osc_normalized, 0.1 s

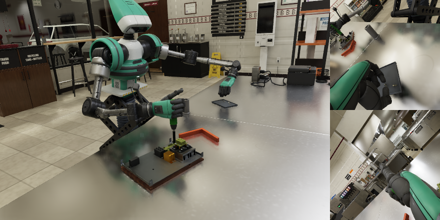R 598 -326 202, 49 87 4, 86 -49 12, 0, tips 66 95 80, 22 43 76, 5 41 75, -11 39 73, -29 45 75. L 554 326 30, 0 0 -100, 33 94 0, 3, tips 17 -34 107, 18 -61 108, 7 -43 75, -10 -41 66, -21 -39 60. Base. Camera 1034 -1159 484, -51 80 -32, 85 52 -6

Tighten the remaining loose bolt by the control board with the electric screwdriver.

[-0.002, -0.002, 0.001, 0.000, 0.000, 0.000, 1.00, 0.000, 0.000, 0.000, 0.000, 0.000, 0.000, 0.000, 0.000, 0.000, 0.000, 0.000, 0.000, 0.000, 0.000, 0.000, 0.000, 0.000, 0.000, 0.000, 0.000, 0.000, 0.94, 0.000, 0.000, 0.000, 0.000, 0.000, 0.000, 0.000, 0.000, 0.000, 0.000, 0.000, 0.000, 0.000, 0.000, 0.000, 0.000, 0.000, 0.000]
